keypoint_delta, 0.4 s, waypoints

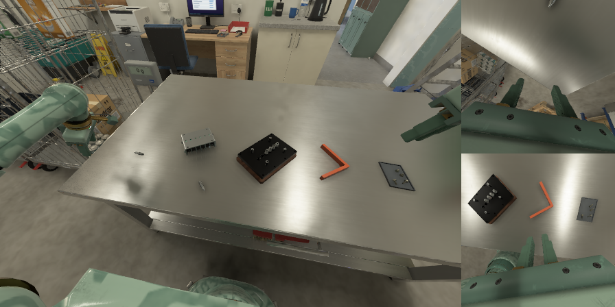R 392 223 239, -4 97 25, 99 0 15, 17. L -511 408 379, -41 91 6, 19 14 -97, 56. Base. Head 10 50. Camera 505, 0 77 64, 100 0 0

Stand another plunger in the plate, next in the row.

R516488499500503488500503491 L561541539426462520488482521 B500500500
